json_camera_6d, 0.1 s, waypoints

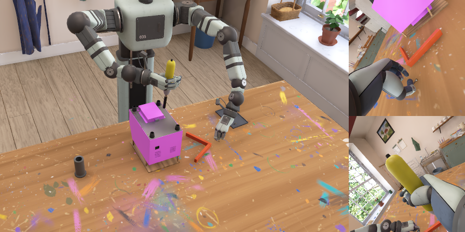R 20 -150 1544, 93 -15 33, 35 60 -72, 0, tips 12 46 97, 17 38 103, 4 33 101, -10 36 101. L 203 103 1795, -10 80 59, 50 -47 72, 3, tips 15 -28 91, 15 -51 92, 5 -36 62, -8 -34 55. Base. Camera 1218, 7 -77 -63
{"right": {"position": [0.020, -0.150, 1.544], "rotation": [0.090, -0.790, -0.607, 0.352, 0.595, -0.722], "gripper": 0.000, "thumb": [0.012, 0.046, 0.097], "index": [0.017, 0.038, 0.103], "middle": [0.004, 0.033, 0.101], "ring": [-0.010, 0.036, 0.101]}, "left": {"position": [0.203, 0.103, 1.795], "rotation": [-0.860, -0.366, 0.355, 0.501, -0.475, 0.724], "gripper": 0.003, "thumb": [0.015, -0.028, 0.091], "index": [0.015, -0.051, 0.092], "middle": [0.005, -0.036, 0.062], "ring": [-0.008, -0.034, 0.055]}, "base": [0.000, 0.000, 0.000]}

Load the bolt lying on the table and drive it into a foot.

{"right": {"position": [0.020, -0.150, 1.544], "rotation": [0.091, -0.790, -0.607, 0.356, 0.595, -0.721], "gripper": 0.000, "thumb": [0.017, 0.062, 0.088], "index": [0.015, 0.020, 0.091], "middle": [0.005, 0.032, 0.100], "ring": [-0.009, 0.034, 0.100]}, "left": {"position": [0.204, 0.120, 1.811], "rotation": [-0.845, -0.383, 0.374, 0.526, -0.463, 0.713], "gripper": 0.003, "thumb": [0.015, -0.028, 0.091], "index": [0.015, -0.052, 0.092], "middle": [0.005, -0.036, 0.062], "ring": [-0.008, -0.034, 0.055]}, "base": [0.000, 0.001, 0.001]}
